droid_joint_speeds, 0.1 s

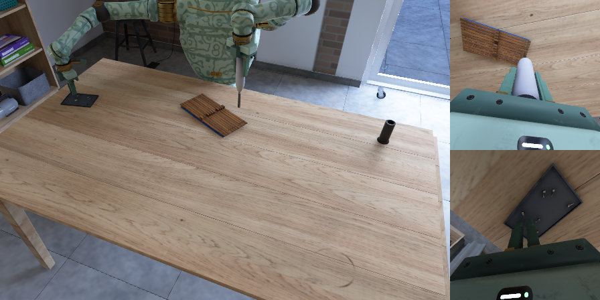R joints 111 82 -114 70 123 -89 48, 443 -639 39, 0 0 -100, 57 82 0, 9. L joints 141 33 -112 94 154 -106 54, 525 165 275, 0 0 -100, 56 83 0, 36. Torso joints 207. Base. Camera 1688 298 948, -72 -12 -68, -17 99 1

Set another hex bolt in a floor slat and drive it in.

[-0.05, -0.01, -0.01, -0.03, 0.01, 0.06, 0.03, 0.91, 0.00, 0.00, 0.00, 0.00, 0.00, 0.00, 0.00, 0.76, 0.000, 0.000, 0.000, 0.00]
